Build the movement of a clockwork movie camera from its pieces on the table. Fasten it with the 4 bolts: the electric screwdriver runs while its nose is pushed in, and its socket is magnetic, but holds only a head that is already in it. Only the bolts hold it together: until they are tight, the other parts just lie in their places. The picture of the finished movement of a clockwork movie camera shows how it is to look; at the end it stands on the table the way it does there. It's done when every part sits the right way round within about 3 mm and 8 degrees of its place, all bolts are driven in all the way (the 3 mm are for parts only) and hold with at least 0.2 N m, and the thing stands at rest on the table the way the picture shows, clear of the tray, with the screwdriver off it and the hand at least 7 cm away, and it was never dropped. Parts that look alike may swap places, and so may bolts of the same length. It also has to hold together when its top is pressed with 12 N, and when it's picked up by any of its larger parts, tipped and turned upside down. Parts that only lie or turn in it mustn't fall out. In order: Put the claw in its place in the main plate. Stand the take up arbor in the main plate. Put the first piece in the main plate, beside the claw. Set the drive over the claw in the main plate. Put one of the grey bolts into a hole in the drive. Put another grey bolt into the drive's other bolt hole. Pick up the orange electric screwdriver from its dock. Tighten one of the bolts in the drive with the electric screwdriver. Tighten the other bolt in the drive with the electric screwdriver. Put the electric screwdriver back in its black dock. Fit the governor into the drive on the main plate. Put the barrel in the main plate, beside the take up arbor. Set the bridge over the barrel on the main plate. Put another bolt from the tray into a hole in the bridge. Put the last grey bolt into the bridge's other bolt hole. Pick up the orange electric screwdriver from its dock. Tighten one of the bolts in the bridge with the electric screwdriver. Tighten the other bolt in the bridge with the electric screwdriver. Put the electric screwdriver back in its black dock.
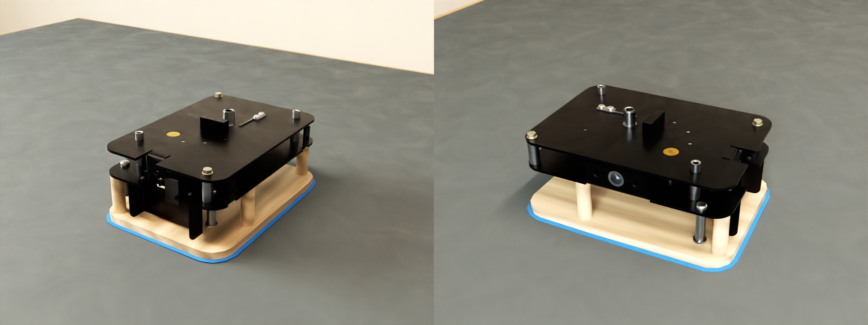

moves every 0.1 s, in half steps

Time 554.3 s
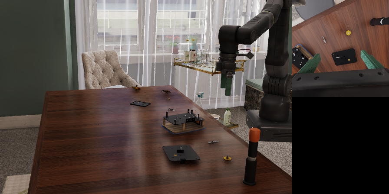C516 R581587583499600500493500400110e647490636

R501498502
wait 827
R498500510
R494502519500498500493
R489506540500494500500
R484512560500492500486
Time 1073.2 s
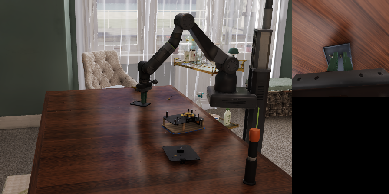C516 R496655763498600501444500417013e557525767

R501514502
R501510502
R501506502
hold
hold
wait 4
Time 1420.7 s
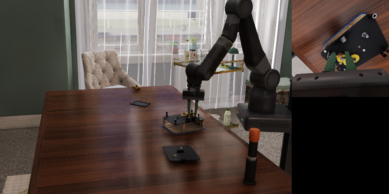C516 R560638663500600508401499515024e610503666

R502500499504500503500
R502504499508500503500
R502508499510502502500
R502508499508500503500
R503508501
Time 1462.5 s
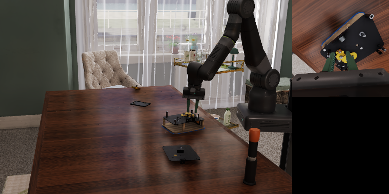C516 R559635663497599515401495515029e613501665

R502478499
R502488499
hold
hold
hold
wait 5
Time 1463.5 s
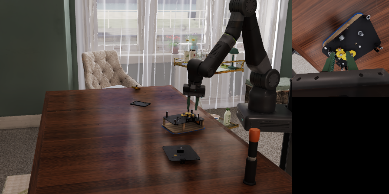C516 R559632663497599515401495515029e615500666

B501497500
B504489500
B507478499
B511466499
B514456499
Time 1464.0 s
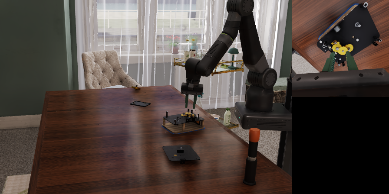C516 R557632672497599516401495515029e612500675

B517449499
B519444498
B520441498
B519441498
B518443499
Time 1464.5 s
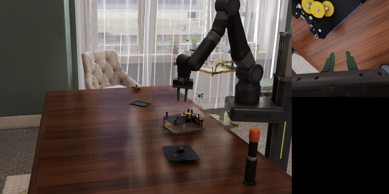C516 R549632705498599515401495515029e604500707

B517447499
B516454499
B513463498
B509473499
R504498498500500500500 B505484500
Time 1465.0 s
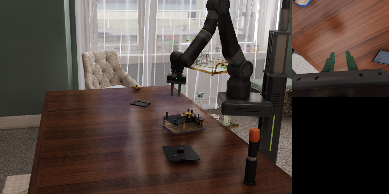C516 R543632729498599515401495516029e599500731

hold
hold
hold
hold
hold
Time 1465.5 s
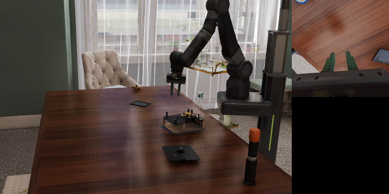C516 R543632730498599515401495516029e598500733

hold
hold
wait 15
R497498508500496500500
R494496519498490501500
R486494539497480499500
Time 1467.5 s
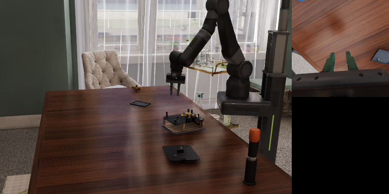C516 R542632732497599515401495512029e598500734

R476494558495470498500
R467494574495462498500
R462492583496456500500
R461492586494454501500
R463494585494454501504
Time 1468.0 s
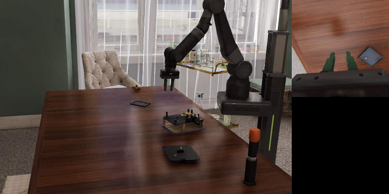C516 R533630752494600508403496476029e594500745

R463498585496452502500
R461500586497452504500
R458498588497452504500
R455496587497452504500
R458500588497452504500
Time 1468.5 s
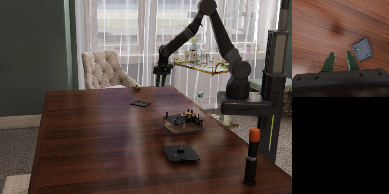C516 R521630776490599500424492436033e587503759

R462504590498454505500
R463504589497454508500
R462500588497452508503
R461500586499452507500
R462502583500454509500
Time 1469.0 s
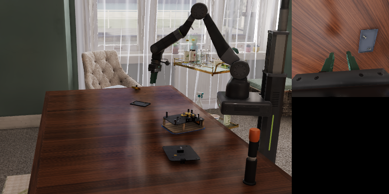C516 R510631801485599492460486409033e579510774

R461506581500454509500
R458506583501452511503
R456508584499454512503
R461506584499454512500
R461510586502454512496
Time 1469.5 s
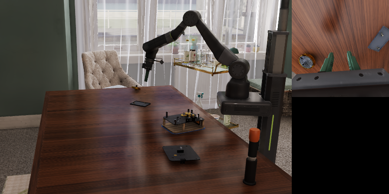C516 R498633825482597483505484401036e571522790

R462516588503454514500
R462518588501454515500
R466518586501456515500
R469518582503458514500
R468520578503460514500
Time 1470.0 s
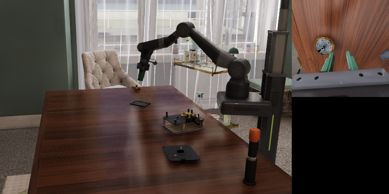C516 R488638849478595476548489413032e564542807

R473522564503468514500
R480524544501476511500
R488516524501486506500
R496510509
R500504500
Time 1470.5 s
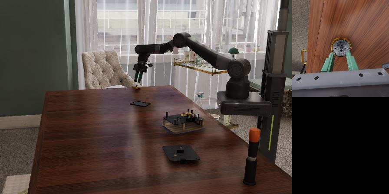C516 R483643861476593472565494424032e560558815

R501500497501500502500
hold
hold
hold
hold
R502498499
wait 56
R503500496500500500494
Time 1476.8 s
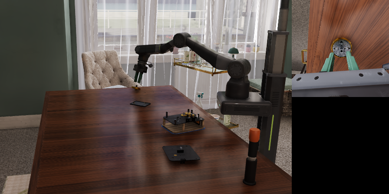C516 R483644861475593472565495424032e560558815

R503502492500498500500
R502504490500498500487
R501506488500498500500
R499510489
R501514493
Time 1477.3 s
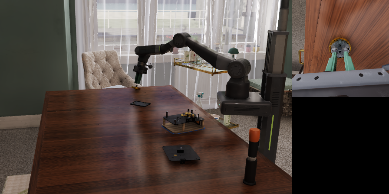C516 R483646859476593472566495425019e560558814

R500516496
R500516496
R500512496
R501508497
R501504497
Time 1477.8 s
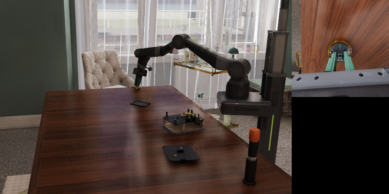C516 R482650858476593472566494425019e559560814

hold
hold
R502498499500500500481
hold
hold
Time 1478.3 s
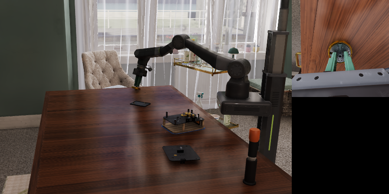C516 R482651858476593472566494425019e559561814

hold
hold
hold
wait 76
R502496499
R504492498
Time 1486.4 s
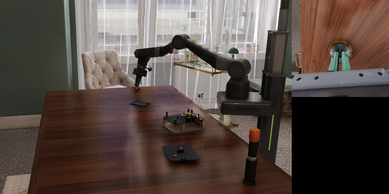C516 R482651858476593472566494425008e559561814

R505484497
R505474493
R509468482502502499500
R514468461501504497500
R520470440502508495500
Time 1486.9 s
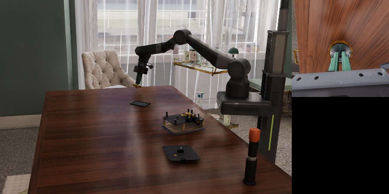C516 R484644852477593473564494423008e560552811

R528472420502510495500
R534474405502512495500
R536476404501512493500
R534478405503512492500
R531478405503512492500
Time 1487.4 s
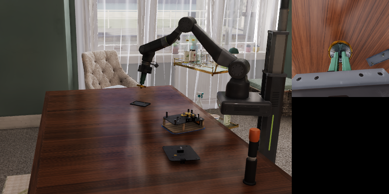C516 R493639827480595478554492416008e566531795

R530478403501512493500
R529482404501512493500
R529486401502512495500
R533488399502512495500
R536486400503512494500
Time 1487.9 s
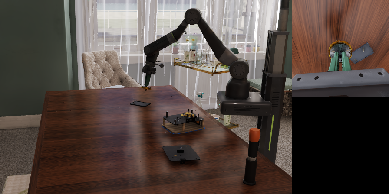C516 R501635800483597482543491410008e572517779

R537486399503514494500
R535486396502514495500
R531486396502512495500
R528486399502512495500
R529488401502512495500
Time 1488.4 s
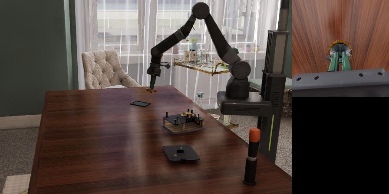C516 R510632771486598487531491405008e579508762

R531488405502512495500
R530488407502512495500
R531490409502514495500
R530490410502514495500
R527490409502512495500
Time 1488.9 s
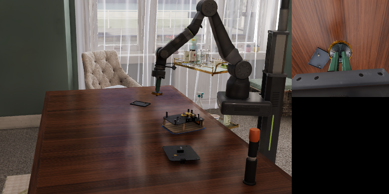C516 R518630745490599491518493402008e586504748

R526492407504512495500
R529494404504514495500
R532494402503514496500
R533494404503512496500
R535496407502512495500
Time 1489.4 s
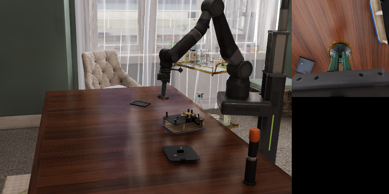C516 R526629718493600496505496400008e592503734

R536498409502512495500
R533496408503514496500
R532492406503514496500
R531496405503512496500
R533500404503512496500
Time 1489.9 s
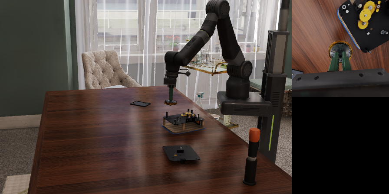C516 R534629691497600500492500400008e596505721

R533498404504514498500
R529496405504512498500
R526502412503512496500
R522508425503510496500
R518512448501508497500
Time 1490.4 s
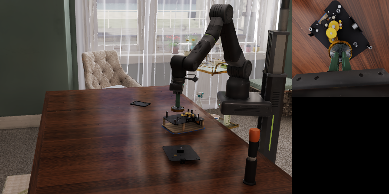C516 R541630667500600504481504402008e599511707

R513512468500506500500
R507510487500502500500
R503506496
hold
hold
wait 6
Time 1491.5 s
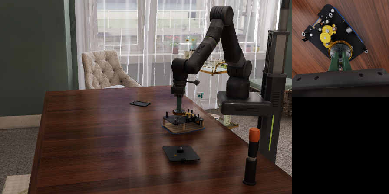C516 R542633664500600504480504402008e598513703

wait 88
R503500505
R504506507
R504512507
R503514505
R503510505
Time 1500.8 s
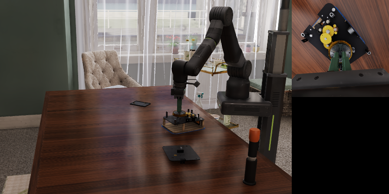C516 R543636665501600504480504402008e597514703

R503504505
hold
hold
R503496501
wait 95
R503498501
R503500501
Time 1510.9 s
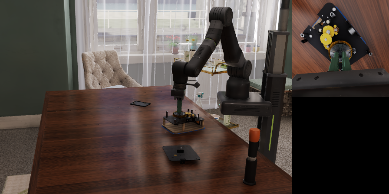C516 R543637665500600504480504402008e597514702

R503502501
hold
hold
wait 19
R499496503
R497496504
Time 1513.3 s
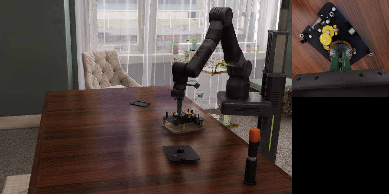C516 R543637665500600504480504402008e597515702

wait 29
R503496501
R504498500
hold
hold
hold
hold
hold
hold
hold
hold
hold
hold
hold
hold
hold
hold
hold
hold
hold
hold
hold
hold
hold
hold
hold
hold
hold
hold
hold
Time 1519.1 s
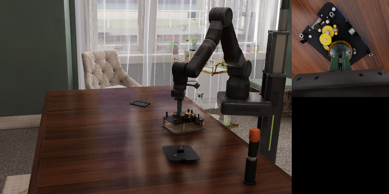C516 R543637665500600504480504402008e597515702

R503496501500506500500
R504496500500512500500
R505498497500516500500
R506498499500516500500
R506496499500514500500
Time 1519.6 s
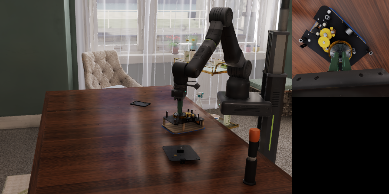C516 R544638665501600504469504405008e597515702

R505496502500512500500
R504496500500510500500
hold
R502498499
R500500500
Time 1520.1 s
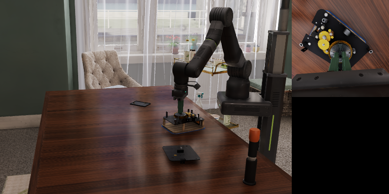C516 R544638664502600504462504407008e597515702

R501500502
hold
hold
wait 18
R503498501
hold
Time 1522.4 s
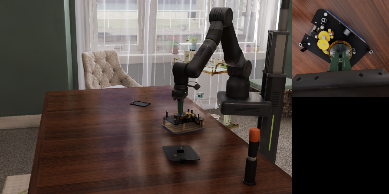C516 R544638664501600504462504407008e597515701

R503498501498502501500
R504498503496502502500
R504500503496500502500
R504500503496500500500
R504500503496500500500
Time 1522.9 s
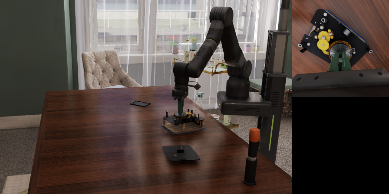C516 R544638664500600502462502408008e598514702

R503500505495500503500
R503502505496500502500
hold
hold
hold
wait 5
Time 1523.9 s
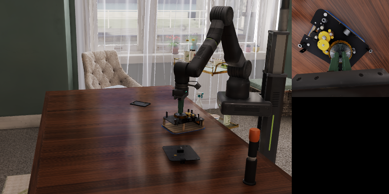C516 R545638665499600500462499408008e598513703

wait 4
R502502504
R501500502502500499500
R501496502504500498500
R501496502505500497500
R500496500505500497500
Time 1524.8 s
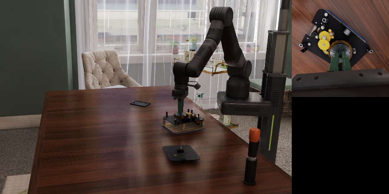C516 R545638665501600503462503408008e598514702

hold
hold
R501498502
hold
hold
hold
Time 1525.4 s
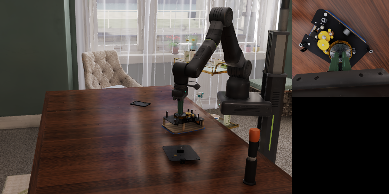C516 R544638664501600504462504408008e597515702

hold
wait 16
R503500501
hold
R504500503498500501500
R505500504496500502500
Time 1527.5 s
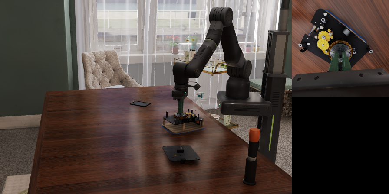C516 R544638664501600503462503408008e598515702

R505500504495500503500
hold
R503502505496498500500
hold
R502502504498500501500
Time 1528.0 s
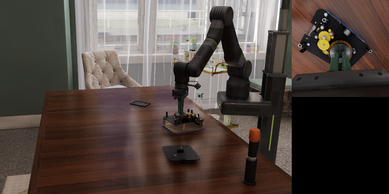C516 R545638665499600499463499407008e598513703

hold
hold
hold
hold
hold
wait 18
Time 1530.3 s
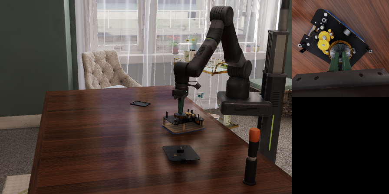C516 R545638665499600500462499407008e598513703

R502500504502500499500
R501498502504500498500
R502496499505500497500
R502496499505500497500
R500498500504500500500
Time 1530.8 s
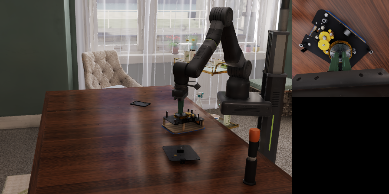C516 R545638664501600504462504407008e598515702

R500498500
hold
hold
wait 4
R501498502499500498500
hold
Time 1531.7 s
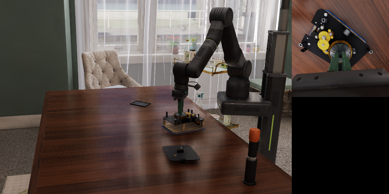C516 R544638664501600504462504407008e597515701

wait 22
R503498501
hold
R501498502
hold
R499498503
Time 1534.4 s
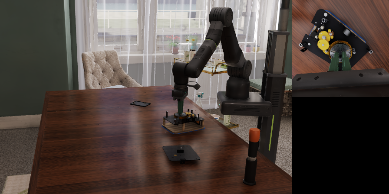C516 R544638664502600504462504407008e597515702

hold
hold
hold
hold
hold
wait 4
